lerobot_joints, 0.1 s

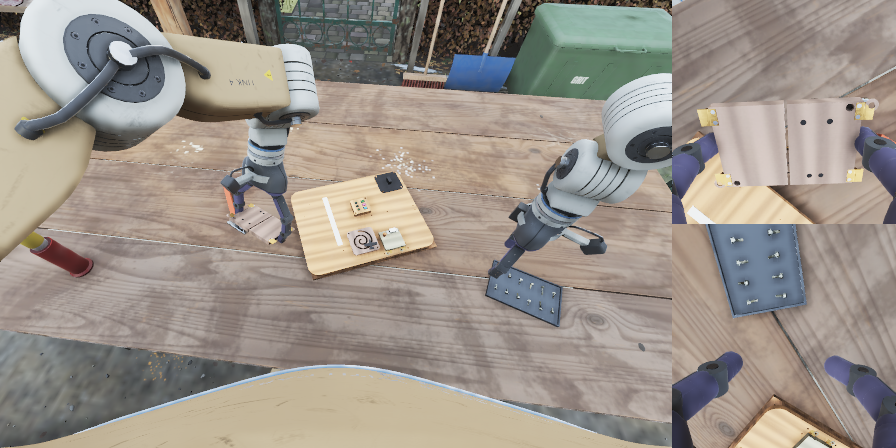R joints 107 47 -126 117 -64 -1 17, 335 -325 116, 0 0 -100, -77 64 0, 61, tips 0 -39 146, 0 39 147. L joints 99 -17 -142 49 -74 51 26, 402 150 132, -29 22 -93, 55 84 3, 95, tips 0 58 146, 0 -54 147. Torso joints 515. Base. Head 0 57. Camera 91 -1 611, 54 0 -84, 0 -100 0
{"right_j1.pos": 106.9, "right_j2.pos": 46.7, "right_j3.pos": -125.7, "right_j4.pos": 117.1, "right_j5.pos": -63.6, "right_j6.pos": -1.3, "right_j7.pos": 16.9, "right_grip.pos": 49, "right_thumb_x.pos": 0.0, "right_thumb_y.pos": -39.4, "right_thumb_z.pos": 146.2, "right_index_x.pos": 0.0, "right_index_y.pos": 38.5, "right_index_z.pos": 147.0, "left_j1.pos": 99.4, "left_j2.pos": -16.8, "left_j3.pos": -142.4, "left_j4.pos": 49.2, "left_j5.pos": -73.6, "left_j6.pos": 50.5, "left_j7.pos": 25.9, "left_grip.pos": 76, "left_thumb_x.pos": 0.0, "left_thumb_y.pos": 58.4, "left_thumb_z.pos": 146.3, "left_index_x.pos": 0.0, "left_index_y.pos": -53.6, "left_index_z.pos": 146.9, "t1.pos": 515.3, "forward.pos": 0.0, "left.pos": 0.0, "turn_left.pos": 0.0, "pan.pos": -0.1, "tilt.pos": 57.0}

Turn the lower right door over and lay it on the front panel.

{"right_j1.pos": 106.9, "right_j2.pos": 46.9, "right_j3.pos": -125.8, "right_j4.pos": 117.1, "right_j5.pos": -63.6, "right_j6.pos": -1.3, "right_j7.pos": 16.6, "right_grip.pos": 49, "right_thumb_x.pos": 0.0, "right_thumb_y.pos": -39.9, "right_thumb_z.pos": 145.5, "right_index_x.pos": 0.0, "right_index_y.pos": 38.7, "right_index_z.pos": 147.2, "left_j1.pos": 99.5, "left_j2.pos": -16.8, "left_j3.pos": -142.4, "left_j4.pos": 49.2, "left_j5.pos": -73.6, "left_j6.pos": 50.5, "left_j7.pos": 26.0, "left_grip.pos": 64, "left_thumb_x.pos": 0.0, "left_thumb_y.pos": 46.5, "left_thumb_z.pos": 147.2, "left_index_x.pos": 0.0, "left_index_y.pos": -35.8, "left_index_z.pos": 146.9, "t1.pos": 515.3, "forward.pos": 0.0, "left.pos": -14.2, "turn_left.pos": 0.2, "pan.pos": -0.1, "tilt.pos": 57.0}
